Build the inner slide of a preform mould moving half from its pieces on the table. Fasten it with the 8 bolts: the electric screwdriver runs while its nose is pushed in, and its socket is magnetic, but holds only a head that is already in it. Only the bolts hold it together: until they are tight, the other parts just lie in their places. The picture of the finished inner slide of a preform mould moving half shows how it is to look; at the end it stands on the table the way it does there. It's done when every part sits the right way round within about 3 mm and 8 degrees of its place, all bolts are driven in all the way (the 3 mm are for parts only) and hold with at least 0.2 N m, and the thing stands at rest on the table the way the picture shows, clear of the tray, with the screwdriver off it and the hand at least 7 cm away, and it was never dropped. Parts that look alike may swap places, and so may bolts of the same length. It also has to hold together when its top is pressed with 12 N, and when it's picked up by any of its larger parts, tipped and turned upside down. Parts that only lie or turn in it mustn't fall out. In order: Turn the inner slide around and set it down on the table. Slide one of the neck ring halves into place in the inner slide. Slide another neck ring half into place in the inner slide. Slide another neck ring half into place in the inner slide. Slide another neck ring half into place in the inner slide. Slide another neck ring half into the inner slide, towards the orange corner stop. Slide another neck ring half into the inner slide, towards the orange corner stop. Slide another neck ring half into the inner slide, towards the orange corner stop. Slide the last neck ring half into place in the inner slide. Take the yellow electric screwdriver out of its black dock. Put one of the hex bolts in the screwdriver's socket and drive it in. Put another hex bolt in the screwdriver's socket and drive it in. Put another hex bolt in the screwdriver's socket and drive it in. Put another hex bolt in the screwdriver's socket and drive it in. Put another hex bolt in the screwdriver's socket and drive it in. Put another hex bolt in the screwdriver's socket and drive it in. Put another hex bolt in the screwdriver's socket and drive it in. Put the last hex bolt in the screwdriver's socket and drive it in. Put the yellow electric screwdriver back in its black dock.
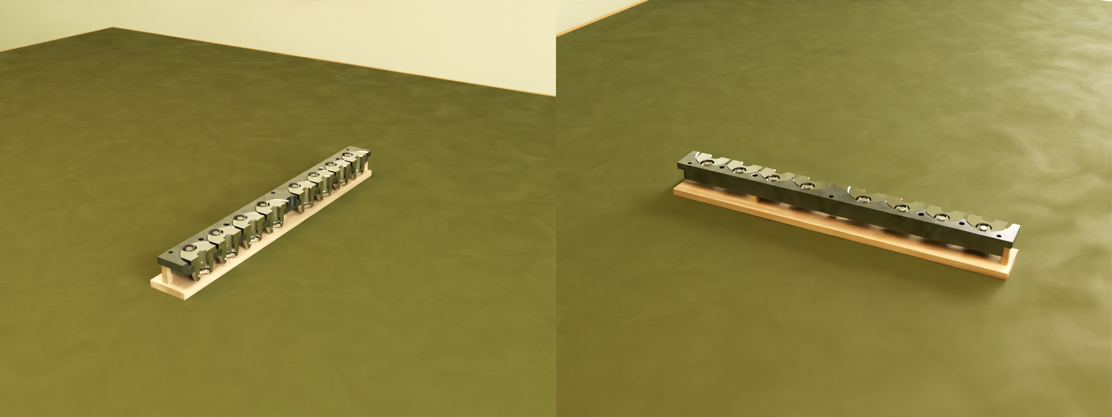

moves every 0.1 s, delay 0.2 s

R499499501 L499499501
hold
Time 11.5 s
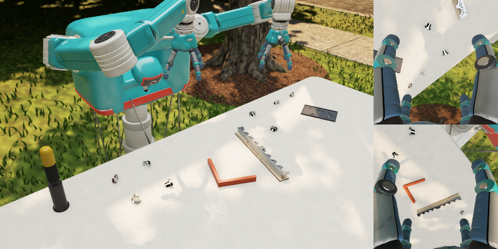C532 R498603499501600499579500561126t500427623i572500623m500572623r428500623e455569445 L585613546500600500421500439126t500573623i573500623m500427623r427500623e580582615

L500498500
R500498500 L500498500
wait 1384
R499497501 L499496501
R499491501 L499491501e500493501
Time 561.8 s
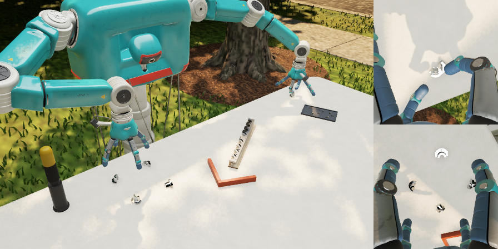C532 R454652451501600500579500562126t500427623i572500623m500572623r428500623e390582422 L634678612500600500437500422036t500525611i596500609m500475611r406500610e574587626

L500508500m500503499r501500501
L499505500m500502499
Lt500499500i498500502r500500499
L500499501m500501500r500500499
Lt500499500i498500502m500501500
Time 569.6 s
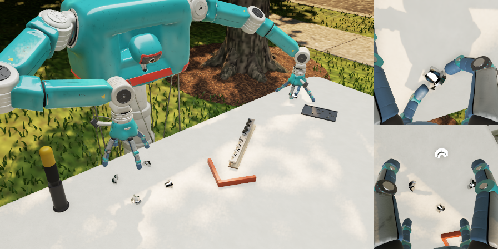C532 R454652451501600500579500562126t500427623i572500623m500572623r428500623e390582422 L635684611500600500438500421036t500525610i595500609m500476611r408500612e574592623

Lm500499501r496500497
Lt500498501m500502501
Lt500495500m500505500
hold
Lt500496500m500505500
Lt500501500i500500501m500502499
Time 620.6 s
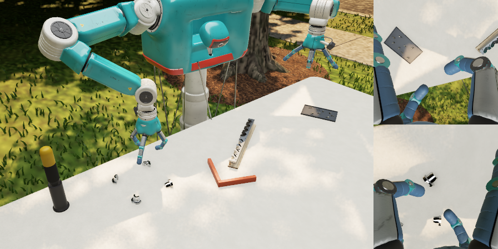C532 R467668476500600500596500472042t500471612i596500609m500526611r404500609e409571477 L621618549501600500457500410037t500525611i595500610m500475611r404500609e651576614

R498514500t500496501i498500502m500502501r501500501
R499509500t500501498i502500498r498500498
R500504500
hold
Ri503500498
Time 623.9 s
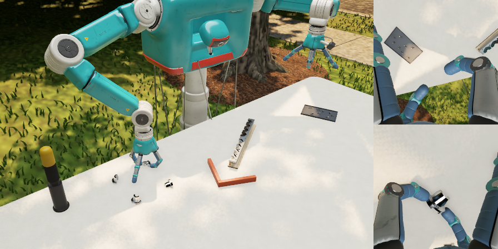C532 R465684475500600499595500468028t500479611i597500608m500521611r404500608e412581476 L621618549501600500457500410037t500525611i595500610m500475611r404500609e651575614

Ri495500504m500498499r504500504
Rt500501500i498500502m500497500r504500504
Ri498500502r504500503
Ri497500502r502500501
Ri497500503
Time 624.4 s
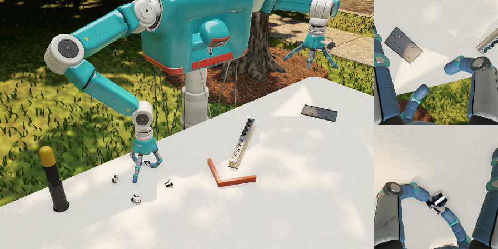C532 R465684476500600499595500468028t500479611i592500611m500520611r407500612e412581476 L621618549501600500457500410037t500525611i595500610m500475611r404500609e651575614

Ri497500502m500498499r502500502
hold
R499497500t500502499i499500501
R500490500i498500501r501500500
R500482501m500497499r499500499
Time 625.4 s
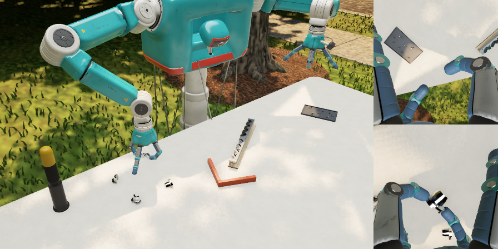C532 R465671476500600499594500467028t500479611i589500615m500520611r411500615e409572477 L621618549501600500457500410037t500525611i595500610m500475611r404500609e651575614

R527493514500516500500i501500500
R536497518500522500500m500497499
R543499522500526500500
R546500523500528500500e536538485
R547500524500528500500
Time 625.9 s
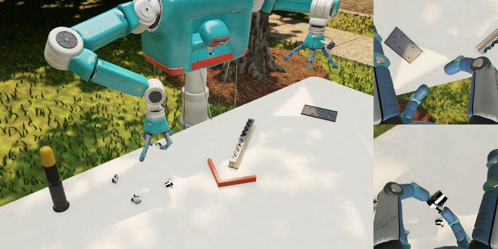C532 R480667483500600499581500441028t500479611i589500614m500520611r411500615e418583472 L621618549501600500457500410037t500525611i595500610m500475611r404500609e651575614

R548499524500528500500
R548497525500529499500
R546497524500529499500
R546498524500529500500
R547498525500529500500
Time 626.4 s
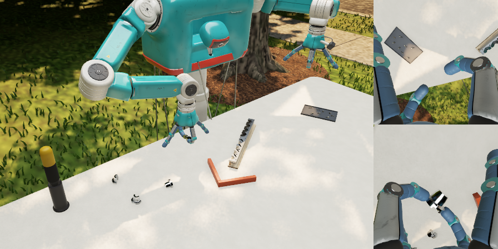C532 R506667496500600499540499408028t500479611i589500615m500520611r411500615e442604469 L621618549501600500457500410037t500525611i595500610m500475611r404500609e651576614

R547498525500528500500e552527512
R545499524500527500500
R541501522500526499500
R536501519499523499500
R531503516500519500500
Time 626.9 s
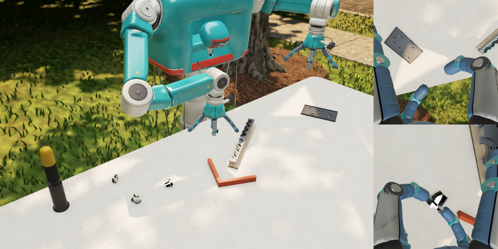C532 R531667508500600500488500401028t500479611i589500615m500520611r411500615e468619477 L621618549501600500457500410037t500525611i595500610m500475611r404500609e651576614

R525509510500513500500
R518516505500508499500
R511519501
R506518499
R504514498500500500500
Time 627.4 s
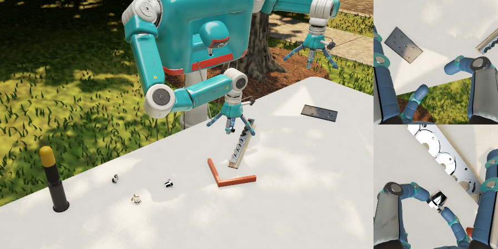C532 R545673514500600500462500407028t500479611i589500615m500520611r411500615e479624485 L621618549501600500457500410037t500525611i595500610m500475611r404500609e651576614

R503508499
R501503500
Re501497498
hold
hold
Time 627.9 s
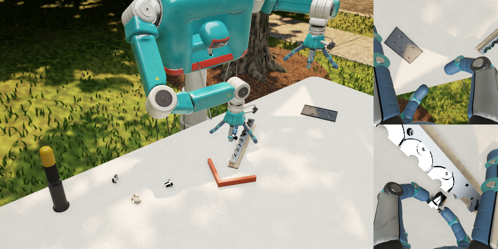C532 R547679513500600500462500407028t500479611i589500615m500520611r411500615e479625486 L621618549501600500457500410037t500525611i595500610m500475611r404500609e651576614

hold
hold
hold
hold
R500498500
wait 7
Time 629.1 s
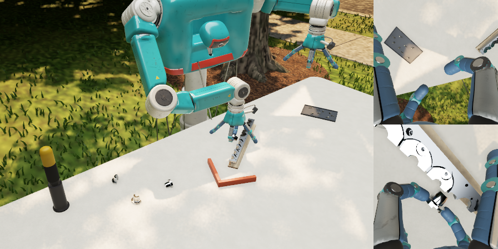C532 R547679513500600500462500407028t500479611i589500615m500520611r411500615e479625485 L621618549501600500457500410037t500525611i595500610m500475611r404500609e651576614

hold
R502500499
R504502498499501500500
R504499498
R503495498
R503493498
R503493499
R503492499
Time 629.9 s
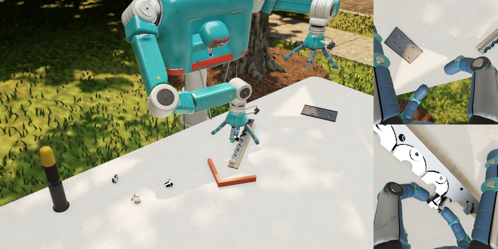C532 R549679512500600499461499408028t500479611i589500615m500520611r411500615e481624486 L621618549501600500457500410037t500525611i595500610m500475611r404500609e651576614

R503492499
R503493499
R503494499
R504496498
R505497497
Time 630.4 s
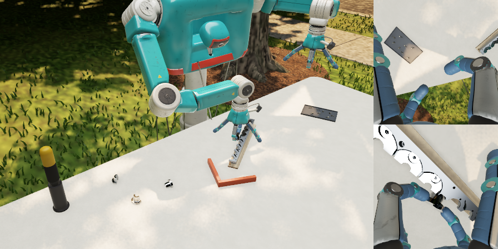C532 R550676511500600499461499408028t500479611i589500615m500520611r411500615e483623485 L621618549501600500457500410037t500525611i595500610m500475611r404500609e651576614

R505499498
R504499499
R502499500
hold
R495499503
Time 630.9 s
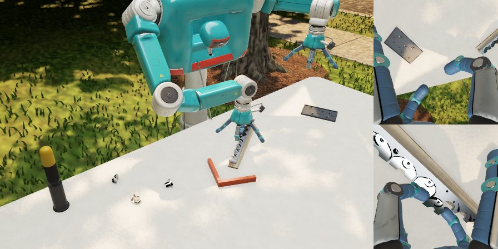C532 R553676510500600499461499408027t500479611i589500615m500520611r411500615e484622485 L621618549501600500457500410037t500525611i595500610m500475611r404500609e651576614

R491500505
R489502504
R491503503
R495505502
R498505501
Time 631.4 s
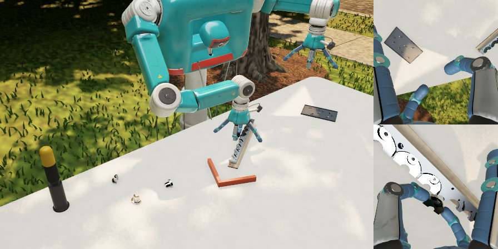C532 R549677511500600499462499408027t500479611i589500615m500520611r411500615e481624485 L621618549501600500457500410037t500525611i595500610m500475611r404500609e651576614

hold
R500499500
hold
hold
hold
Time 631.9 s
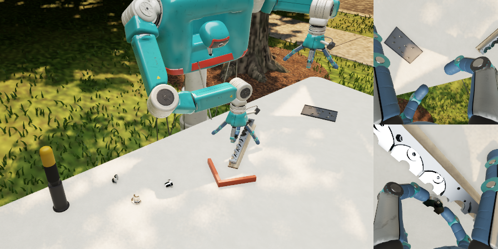C532 R549679512500600499461499408027t500479611i589500615m500520611r411500615e481625486 L621618549501600500457500410037t500525611i595500610m500475611r404500609e651576614

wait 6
R499499501
R498501502
R497503502
R498502502
R499501501
R501500500
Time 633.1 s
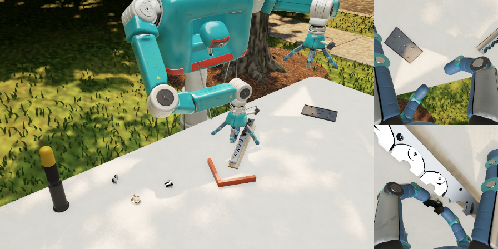C532 R548680512500600499461499408027t500479611i589500615m500520611r411500615e480625486 L621618549501600500457500410037t500525611i595500610m500475611r404500609e651576614

R502500500
hold
R501499499
hold
hold
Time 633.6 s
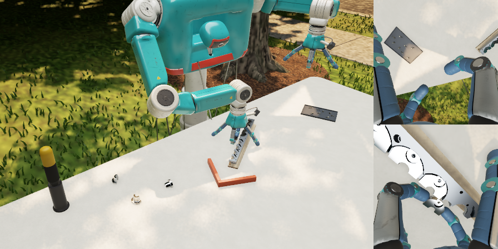C532 R549681512500600499461499408027t500479611i589500615m500520611r411500615e481625487 L621618549501600500457500410037t500525611i595500610m500475611r404500609e651576614

hold
hold
hold
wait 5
Rt500501500m500498499r498500499
Rm500499500r499500499
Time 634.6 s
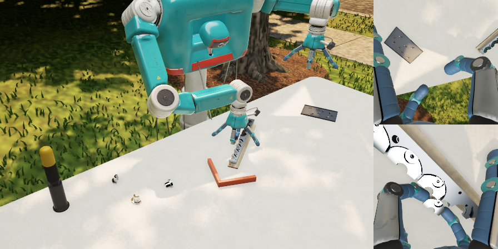C532 R549681512500600499461499408027t500479611i589500615m500520611r411500615e481625487 L621618549501600500457500410037t500525611i595500610m500475611r404500609e651576614

Rt500499500m500501500r499500500
Rt500498500m500502500
Rt500496500m500504500r501500501
Rr501500501
hold
Rt500500499i504500497m500502500r496500497
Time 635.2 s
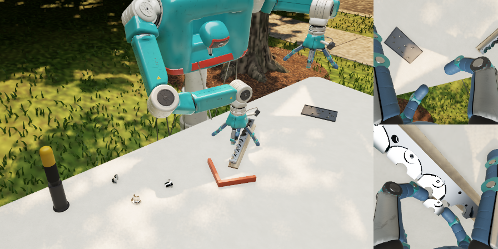C532 R549681512500600499461499408032t500476611i589500615m500522611r411500615e481625487 L621618549501600500457500410037t500525611i595500610m500475611r404500609e651576614

R499498501t500501500i506500496r495500496
R498496502i506500495
R497494502i504500496r496500497
R497494502i503500497r497500497
R498495502i502500498
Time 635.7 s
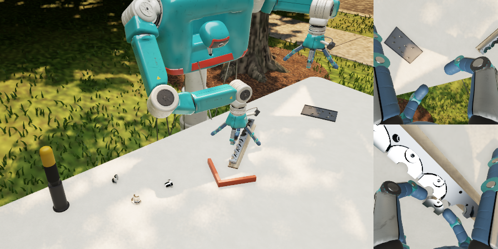C532 R549681512500600499462499408035t500476611i593500611m500524611r407500611e480625486 L621618549501600500457500410037t500525611i595500610m500475611r404500609e651576614

Ri502500498r497500497
R499497501
Ri502500498r497500497
Ri505500496r497500497
hold
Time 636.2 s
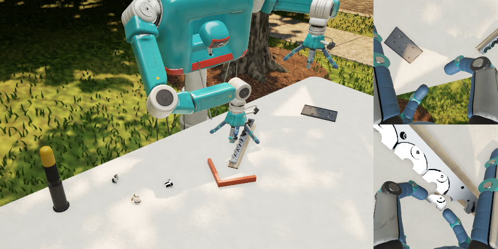C532 R548679512500600499461499408035t500476611i591500613m500525611r407500611e480625486 L621618549501600500457500410037t500525611i595500610m500475611r404500609e651576614

hold
hold
hold
hold
hold
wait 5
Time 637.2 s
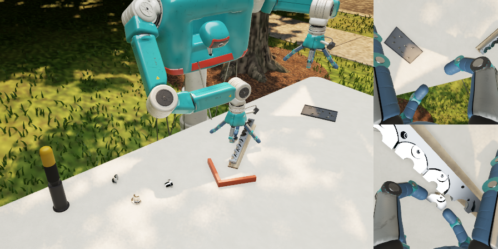C532 R548679512500600499461499408035t500476611i596500609m500525611r407500611e480625486 L621618549501600500457500410037t500525611i595500610m500475611r404500609e651576614

hold
R500499500
R501499500501500500500
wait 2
Rt500501500m500499500
Rt500505500m500495500
hold
Rt500504500m500495500
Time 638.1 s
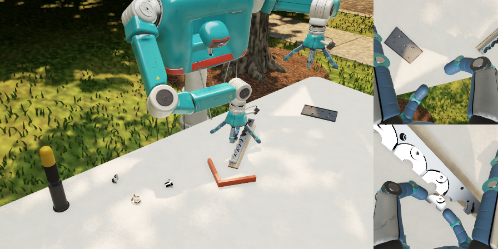C532 R548679512500600500461500408033t500477611i596500609m500524611r407500611e480625486 L621618549501600500457500410037t500525611i595500610m500475611r404500609e651576614

Rt500501500m500495500
Rt500500499m500497498r497500497
Rt500501498i498500502m500495497r499500499
Rt500502498i496500503m500496497r501500501
Rt500503499i495500504m500496498r502500502
Ri495500504
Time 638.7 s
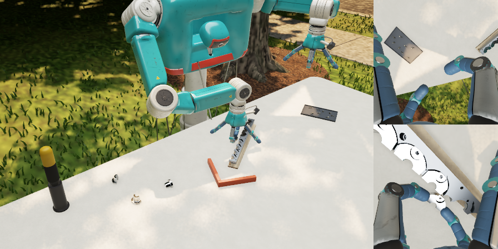C532 R548679512500600500461500408026t500479611i595500610m500519611r408500612e480625486 L621618549501600500457500410037t500525611i595500610m500475611r404500609e651576614

Ri495500504r502500501
Ri495500504r502500501
hold
R500498500t500504498i499500501m500494497r504500502
R500493500r506500504
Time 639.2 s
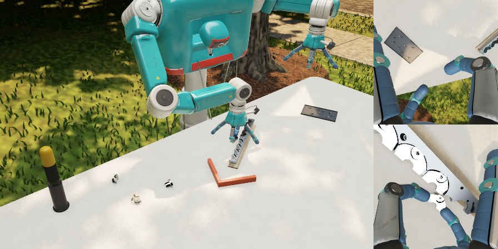C532 R548679512500600500461500408026t500480611i588500616m500519611r411500615e480625486 L621618549501600500457500410037t500525611i595500610m500475611r404500609e651576614

R500488499t500505498m500493497
R498489494t500506497i499500500m500492496r506500503
R494493488i498500501m500491496r506500503e494493491
R490496478i498500501r505500503
R487498469i495500503r505500502
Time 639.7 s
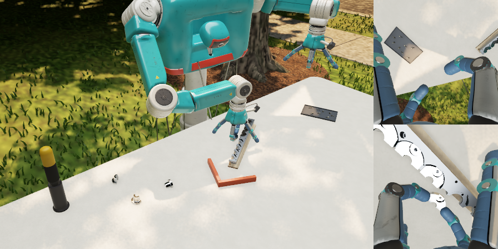C532 R547676510500600500461500408026t500480611i586500617m500519611r419500619e479623484 L621618549501600500457500410037t500525611i595500610m500475611r404500609e651576614

R487498466i494500503m500491495r504500502
R488498466
R488498468i496500502
R488498470i495500502
R489498475
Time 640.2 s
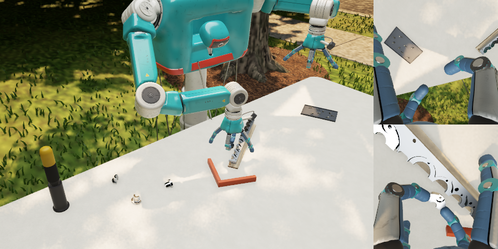C532 R541676492500600500462500408026t500480611i580500620m500519612r424500622e469619477 L621618549500600500457500410037t500525611i595500610m500475611r404500609e651576614

R492498481
R494498487
R496498492
hold
hold
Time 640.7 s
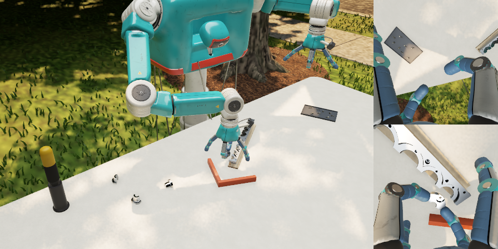C532 R537676482500600500461500408026t500480611i576500621m500519612r424500622e465616475 L621618549501600500457500410037t500525611i595500610m500475611r404500609e651576614

R500498500
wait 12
R502498500
R504498499
R505498498500499500500
R505498498
R505498498
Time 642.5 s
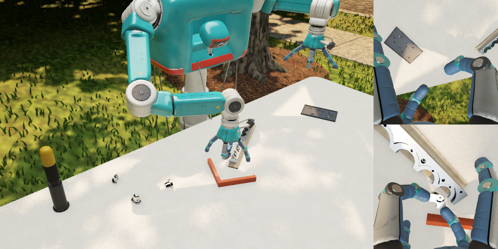C532 R538676481500600500462500408026t500480611i576500621m500519612r424500622e466616475 L621618549501600500457500410037t500525611i595500610m500475611r404500609e651576614

R505498498
R504499498e505497498
R504499499
R503499499
R502499499
